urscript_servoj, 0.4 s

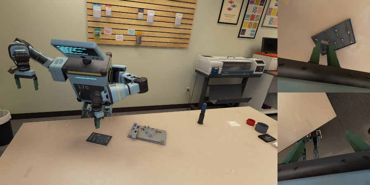R joints 10 128 36 116 126 -83 43, 415 -311 292, 0 0 -100, 0 -100 0, 110. L joints 129 41 -105 110 -86 78 20, 478 180 90, -2 -1 -100, 74 67 -2, 18. Torso joints 354. Base. Camera 1389 478 731, -92 -3 -38, -7 100 7
servoj([0.1750, 2.2374, 0.6280, 2.0332, 2.1972, -1.4403, 0.7493]) # right
rq_move(0) # right
servoj([2.2570, 0.7240, -1.8403, 1.9276, -1.4992, 1.3664, 0.3411]) # left
rq_move(213) # left
set_torso([0.354])
set_base([0.000, 0.000, 0.0000])

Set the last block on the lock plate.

servoj([0.1700, 2.2383, 0.6290, 2.0331, 2.1955, -1.4388, 0.7507]) # right
servoj([2.2955, 0.8460, -1.8842, 1.9765, -1.5066, 1.3577, 0.7379]) # left
rq_move(232) # left
set_torso([0.355])
set_base([0.000, 0.000, -0.0001])
